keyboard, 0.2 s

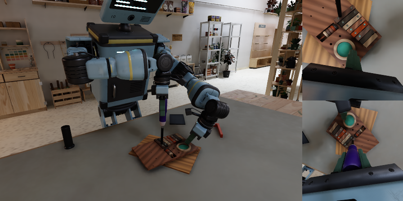R 40 274 679, 0 100 0, -8 0 -100, 34. L 156 428 681, -47 85 25, 47 -1 88, 0. Base. Camera 472, -1 31 95, 100 3 0

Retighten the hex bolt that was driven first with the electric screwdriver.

R> a2 r3 w4 x14
